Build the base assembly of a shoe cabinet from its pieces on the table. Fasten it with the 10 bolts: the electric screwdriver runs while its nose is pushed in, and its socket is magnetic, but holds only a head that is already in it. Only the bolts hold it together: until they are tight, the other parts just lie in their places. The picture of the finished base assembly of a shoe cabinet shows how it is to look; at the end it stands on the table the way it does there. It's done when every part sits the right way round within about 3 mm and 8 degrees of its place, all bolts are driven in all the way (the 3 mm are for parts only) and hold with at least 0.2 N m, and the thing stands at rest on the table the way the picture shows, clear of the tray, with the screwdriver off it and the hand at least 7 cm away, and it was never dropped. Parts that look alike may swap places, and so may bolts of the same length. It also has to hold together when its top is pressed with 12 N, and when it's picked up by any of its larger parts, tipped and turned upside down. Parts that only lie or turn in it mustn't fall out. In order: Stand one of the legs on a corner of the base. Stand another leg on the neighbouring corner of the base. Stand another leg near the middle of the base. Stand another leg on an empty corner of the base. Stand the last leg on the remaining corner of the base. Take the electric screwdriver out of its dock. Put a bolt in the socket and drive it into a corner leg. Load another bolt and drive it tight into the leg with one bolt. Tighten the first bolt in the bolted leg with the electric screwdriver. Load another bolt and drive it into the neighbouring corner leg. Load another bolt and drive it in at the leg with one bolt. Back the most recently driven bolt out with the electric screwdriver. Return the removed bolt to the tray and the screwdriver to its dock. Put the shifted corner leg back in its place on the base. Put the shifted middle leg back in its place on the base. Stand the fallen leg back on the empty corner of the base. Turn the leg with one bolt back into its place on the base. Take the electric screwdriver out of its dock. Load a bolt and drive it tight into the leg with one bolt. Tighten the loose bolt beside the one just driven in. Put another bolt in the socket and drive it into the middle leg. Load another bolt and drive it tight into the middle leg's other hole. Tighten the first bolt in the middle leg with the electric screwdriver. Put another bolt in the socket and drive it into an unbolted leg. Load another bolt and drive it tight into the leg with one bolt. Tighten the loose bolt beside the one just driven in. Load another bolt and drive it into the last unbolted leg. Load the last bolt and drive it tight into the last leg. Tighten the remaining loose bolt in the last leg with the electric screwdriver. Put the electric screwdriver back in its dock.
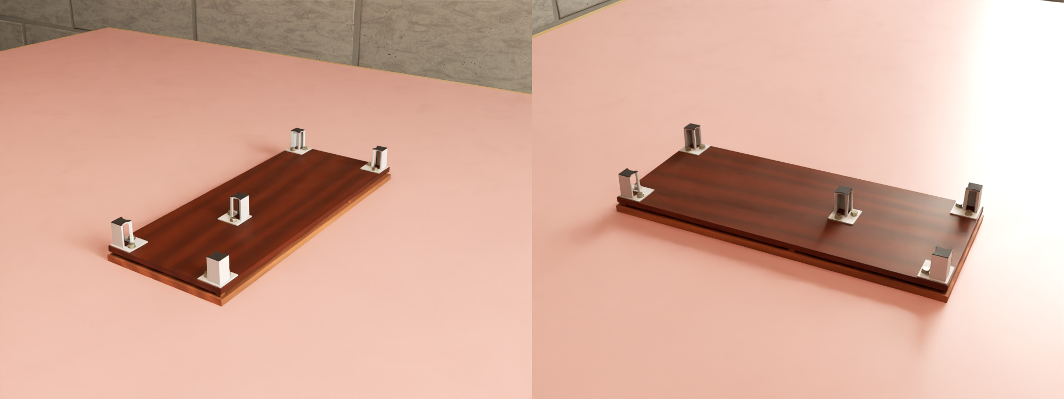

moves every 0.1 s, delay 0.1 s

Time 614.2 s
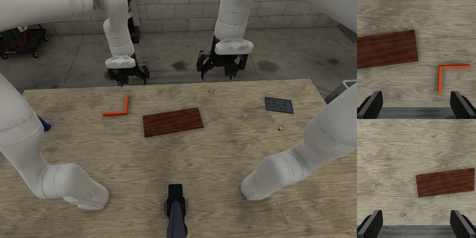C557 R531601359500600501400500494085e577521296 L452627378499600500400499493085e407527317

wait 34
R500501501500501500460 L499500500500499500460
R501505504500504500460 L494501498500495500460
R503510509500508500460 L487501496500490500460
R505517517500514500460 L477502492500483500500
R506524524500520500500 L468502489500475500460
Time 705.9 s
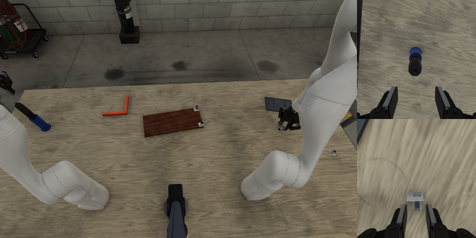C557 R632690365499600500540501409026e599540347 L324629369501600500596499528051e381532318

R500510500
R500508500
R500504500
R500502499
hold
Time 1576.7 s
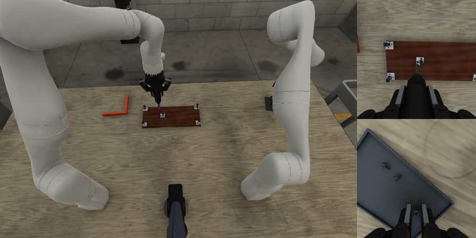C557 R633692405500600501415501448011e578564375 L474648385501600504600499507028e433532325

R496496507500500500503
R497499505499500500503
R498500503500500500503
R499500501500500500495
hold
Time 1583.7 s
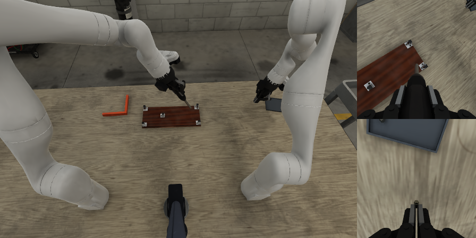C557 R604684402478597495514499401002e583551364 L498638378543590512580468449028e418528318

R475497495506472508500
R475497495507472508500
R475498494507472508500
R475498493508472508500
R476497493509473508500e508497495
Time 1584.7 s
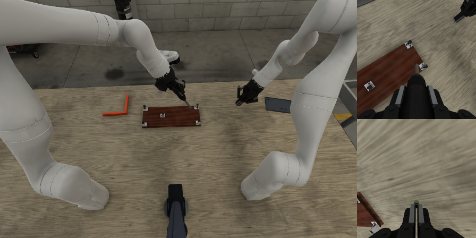C557 R577681396457590490586537466002e593547358 L498638378543590512580468449028e418528318

R477498494512475509500
R476498494512475509500
R476498494513475509500
R475498494513475510500
R475497495514476510500
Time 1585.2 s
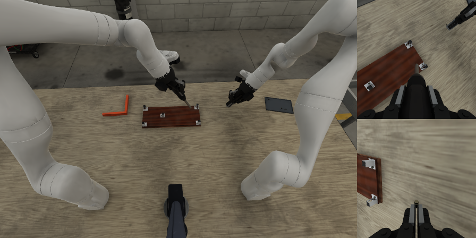C557 R563680393448584487581554524002e601548357 L498638378543590512580468449028e418528318

R474497495515476510500
R474497494515477510500
R475498493515477510500
R475497493516477510500
R476497494517477510500
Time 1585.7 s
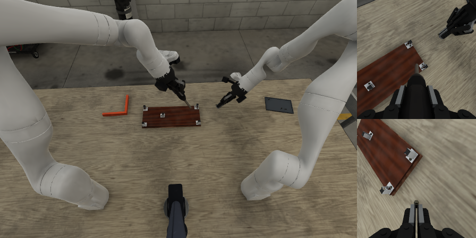C557 R550679390440579485554553565002e607550357 L498638378543590512580468449028e418528318

R476497494518477511500
R475498494518477511500
R475498495519478511500
R474498495520478512500
R474498495520479512500
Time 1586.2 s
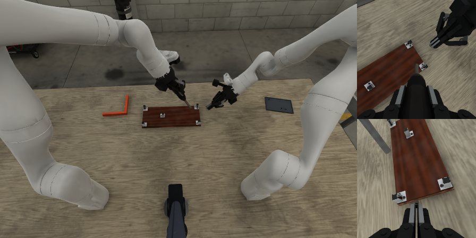C557 R536677387432572484510531595002e616556359 L498638378543590512580468449028e418528318

R474500494518481510500e513519509
R476502494516484509500
R478505494512489507500
R482507496508493504500
R487506497504497502500
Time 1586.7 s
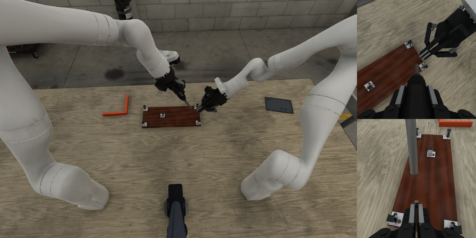C557 R523678384426565483479502598002e623567364 L498638378543590512580468449028e418528318

R492505497
R496503499500500500500
hold
hold
hold
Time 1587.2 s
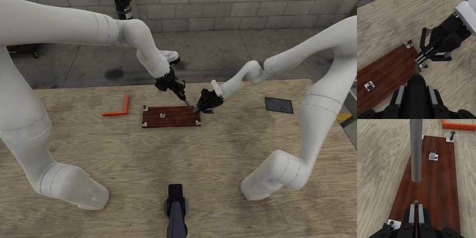C557 R520680383426565483477500597002e623570367 L498638378543590512580468450028e418528318

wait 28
L501500500
L501502500
L502505500
L502507500
L504508501
L504509501
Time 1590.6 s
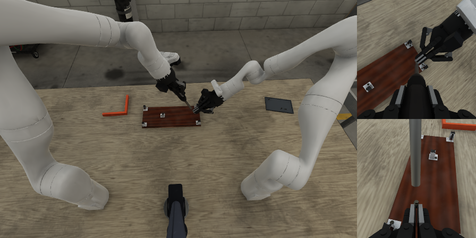C557 R520680383426565483477500597002e623570367 L499640378543590512580468449028e419528321

L504508501
L503507501
L502505501
L502504501
L502502501
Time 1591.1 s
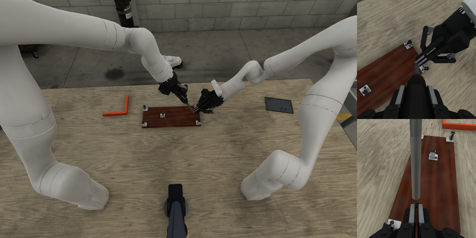C557 R520680383426565483477500597002e623570367 L501644379543590512580468449028e420530323

L501503500
L500502500
L500501500501501500500
R500499499 L500500500504509501500
L500500499508518502500
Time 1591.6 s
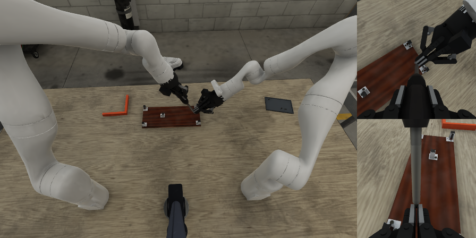C557 R520680384426565483477500597002e623570367 L502646379543589512580468449028e421530324

L499500500511523502500
L499501500511524502500
L499500501511524503500
L500499501511524503500
L501499501509520503500
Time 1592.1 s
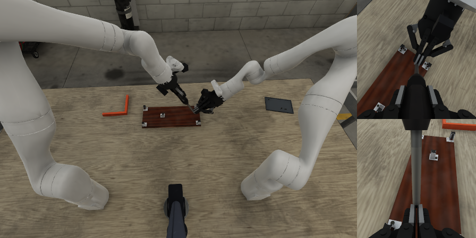C557 R520680383426565483477500597002e623570367 L502646379544589510550485414028e415532328

L501499501506513502500
L500499500500498500500
L499499500493484498500
R500500500 L500499500490477498500
L500499500490475498500
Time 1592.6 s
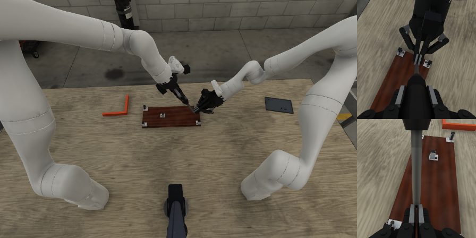C557 R520680383426565483477500597002e623570367 L502646379544589509549484414028e416532328

L500499500490475498500
L499499501490475498500
L500499501490475498500
L500499501490475498500
L499500501490476498500
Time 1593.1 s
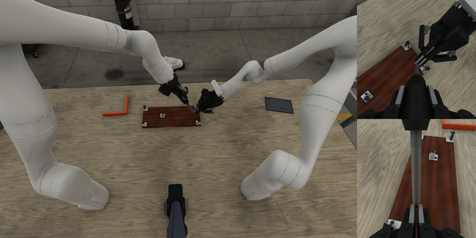C557 R520680383426565483477500597002e623570367 L502646379543590512580468450028e422530324

L499500500490476498500
L499500500490475498500
L500500500491476499500
L500500500494484499500
hold
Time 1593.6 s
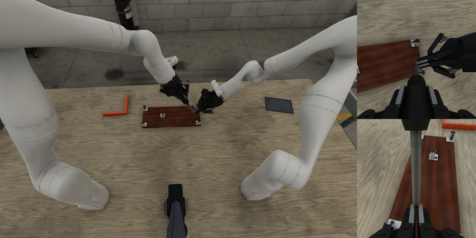C557 R520680383426565483477500597002e623570367 L502646379542590513591459492028e425529321

hold
hold
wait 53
R500500500500500500514
R500500500500500500507
hold
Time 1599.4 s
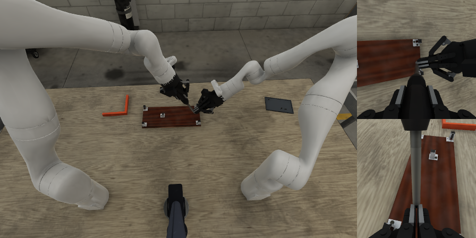C557 R520680383426565483477500597002e623570367 L502646379541590513591459497028e426529321

hold
hold
hold
R501500501 L500498500
R503499501 L499496500
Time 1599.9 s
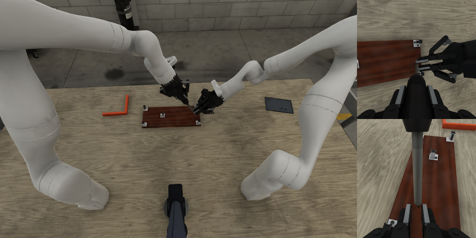C557 R520680383426565483477500597013e623570367 L502646379541590513591459497028e426529321

R504497502 L496494501499500500500
R503496503500498500500 L489492503499500502500
R497496504500496500500 L480491506499499504500
R486497505500494500500 L471491511498499506500
R473498506500492500500 L462495515497498510500
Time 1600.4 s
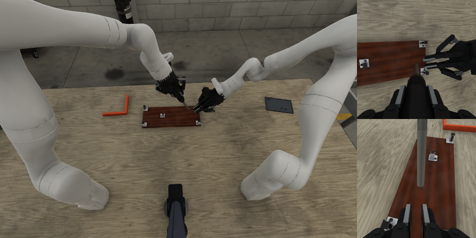C557 R520678385427565480474500596013e622569367 L496643381537592512593463499028e425528319

R460501507500489500500 L454500519496498512500
R451503508499487501500e451514529 L450502521496498514500
R448504507499487501500 L447503524496497515500
R451505507499488501500 L449504522496498514500
R459510505500490502500 L454506519497498512500
